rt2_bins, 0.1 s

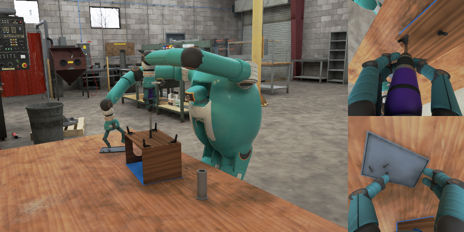R 476 -351 804, -18 0 -98, -98 0 18, 70, tips 0 -44 144, 12 43 145, -12 43 145. L 393 -65 1055, 1 -4 -100, 77 64 -2, 21, tips 0 19 144, 12 -19 146, -12 -17 146. Base. Camera 1099 1338 1319, -51 -84 -20, -85 52 -3

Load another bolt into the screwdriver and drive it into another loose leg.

0 128 128 128 128 128 128 113 128 128 128 128 128 128 128 128 128 128 128 127 128 128 128 243 128 128 128 128 128 128 128 128 128 128 128 128
